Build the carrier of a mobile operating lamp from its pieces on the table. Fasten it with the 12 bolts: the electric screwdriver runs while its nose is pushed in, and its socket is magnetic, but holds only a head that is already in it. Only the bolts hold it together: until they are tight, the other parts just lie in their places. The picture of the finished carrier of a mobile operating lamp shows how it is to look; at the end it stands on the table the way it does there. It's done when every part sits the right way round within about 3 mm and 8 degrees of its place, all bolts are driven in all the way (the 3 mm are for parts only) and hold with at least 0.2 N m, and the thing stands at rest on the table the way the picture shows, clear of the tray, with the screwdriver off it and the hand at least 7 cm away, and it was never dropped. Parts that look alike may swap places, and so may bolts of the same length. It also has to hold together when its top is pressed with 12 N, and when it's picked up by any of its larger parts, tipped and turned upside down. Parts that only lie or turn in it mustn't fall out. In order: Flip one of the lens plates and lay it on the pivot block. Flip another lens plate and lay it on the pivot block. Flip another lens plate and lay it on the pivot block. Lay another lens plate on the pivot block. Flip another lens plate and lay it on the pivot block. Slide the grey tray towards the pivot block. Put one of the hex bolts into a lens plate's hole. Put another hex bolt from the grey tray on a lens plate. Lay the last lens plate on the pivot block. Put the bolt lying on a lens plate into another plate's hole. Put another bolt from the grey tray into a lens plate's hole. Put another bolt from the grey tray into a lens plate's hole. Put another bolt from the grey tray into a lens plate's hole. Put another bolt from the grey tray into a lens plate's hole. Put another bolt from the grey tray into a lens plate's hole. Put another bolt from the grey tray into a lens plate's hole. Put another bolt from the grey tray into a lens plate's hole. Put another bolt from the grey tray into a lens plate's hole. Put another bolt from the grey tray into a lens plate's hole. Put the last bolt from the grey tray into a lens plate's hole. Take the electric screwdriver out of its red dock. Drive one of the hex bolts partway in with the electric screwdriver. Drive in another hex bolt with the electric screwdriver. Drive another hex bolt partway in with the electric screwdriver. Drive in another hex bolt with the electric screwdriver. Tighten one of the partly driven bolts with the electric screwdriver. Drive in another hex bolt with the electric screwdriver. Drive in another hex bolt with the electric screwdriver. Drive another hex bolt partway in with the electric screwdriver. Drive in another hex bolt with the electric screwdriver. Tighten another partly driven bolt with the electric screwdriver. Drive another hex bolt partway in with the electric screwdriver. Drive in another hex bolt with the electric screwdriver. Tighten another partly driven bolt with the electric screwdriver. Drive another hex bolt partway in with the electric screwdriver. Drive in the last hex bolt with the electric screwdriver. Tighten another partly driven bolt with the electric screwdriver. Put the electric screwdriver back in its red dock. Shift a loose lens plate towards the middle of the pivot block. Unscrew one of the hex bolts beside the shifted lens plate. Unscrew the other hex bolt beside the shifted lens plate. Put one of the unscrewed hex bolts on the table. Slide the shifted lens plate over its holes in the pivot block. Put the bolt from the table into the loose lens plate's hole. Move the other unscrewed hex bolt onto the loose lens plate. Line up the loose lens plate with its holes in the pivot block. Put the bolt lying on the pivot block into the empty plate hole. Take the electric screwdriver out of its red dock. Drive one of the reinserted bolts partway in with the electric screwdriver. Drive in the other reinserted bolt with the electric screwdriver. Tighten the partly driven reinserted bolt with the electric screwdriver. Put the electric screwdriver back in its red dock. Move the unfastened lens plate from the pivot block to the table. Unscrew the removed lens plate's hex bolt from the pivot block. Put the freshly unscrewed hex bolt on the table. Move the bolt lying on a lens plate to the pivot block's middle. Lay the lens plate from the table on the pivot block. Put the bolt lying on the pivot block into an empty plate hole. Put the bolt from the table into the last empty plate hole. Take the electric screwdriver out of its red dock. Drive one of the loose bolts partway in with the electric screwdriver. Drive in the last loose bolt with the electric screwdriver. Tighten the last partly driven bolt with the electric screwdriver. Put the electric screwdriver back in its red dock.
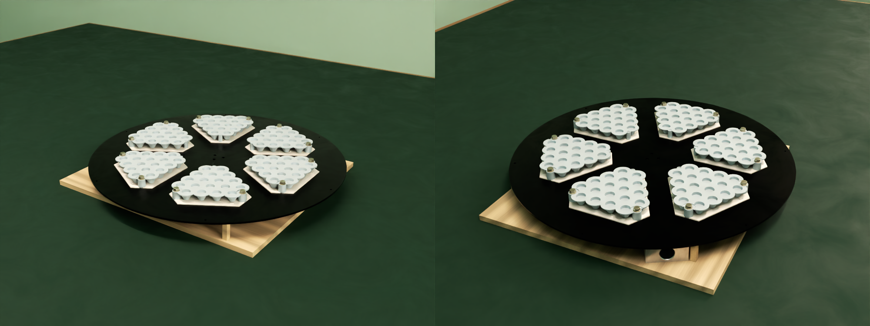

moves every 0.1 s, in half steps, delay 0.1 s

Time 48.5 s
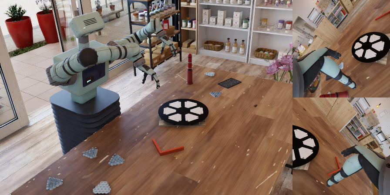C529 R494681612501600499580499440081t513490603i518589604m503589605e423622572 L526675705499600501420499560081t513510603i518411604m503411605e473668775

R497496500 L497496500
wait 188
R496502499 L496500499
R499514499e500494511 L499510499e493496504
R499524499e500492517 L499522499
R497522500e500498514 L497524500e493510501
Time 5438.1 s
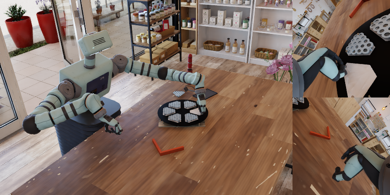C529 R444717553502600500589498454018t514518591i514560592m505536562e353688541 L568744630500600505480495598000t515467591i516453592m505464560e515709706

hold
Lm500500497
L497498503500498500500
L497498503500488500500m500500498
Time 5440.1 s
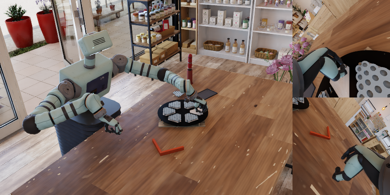C529 R444717553502600500589498454018t514518591i514560592m505536562e353688541 L567744632496600500401496490000t515467590i516453592m505463554e515709699

L497498503501450499500
L497496503501448501500
L497496500501448501500
L497498500500450500500
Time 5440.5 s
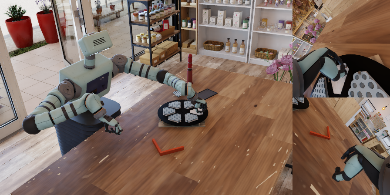C529 R444717553502600500589498454018t514518591i514560592m505536562e353688541 L566744633496600499412496452000t515467591i516453591m505463554e513708688

L497498500500452500500
L496498501501460501500
L497498503501472501500
L497498503500486500500
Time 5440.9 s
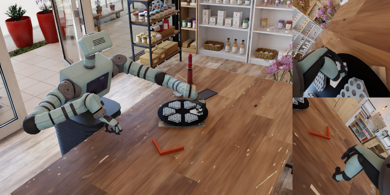C529 R444717553502600500589498454018t514518591i514560592m505536562e353688541 L566744633496600498431496428000t515467591i516453592m505463554e510706679

hold
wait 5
Lt500498499i500502499
Lt500499500i500501500
Lt500501500i500499500
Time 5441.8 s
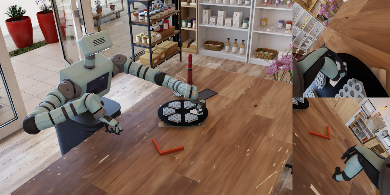C529 R444717553502600500589498454018t514518591i514560592m505536562e353688541 L566744633496600498432496427000t515468591i516453592m505463554e510706678

Lt500502500i500498500
Lt500503500i500497500
Lt500504500i500497500
Lt500506500i499495500m500501504
Lm500500505
Lm500500505
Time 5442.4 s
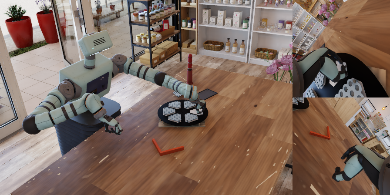C529 R444717553502600500589498454018t514518591i514560592m505536562e353688541 L566744633496600498432496427004t515472590i515449592m505463556e510706678

Lm500500505
Li500499500
hold
hold
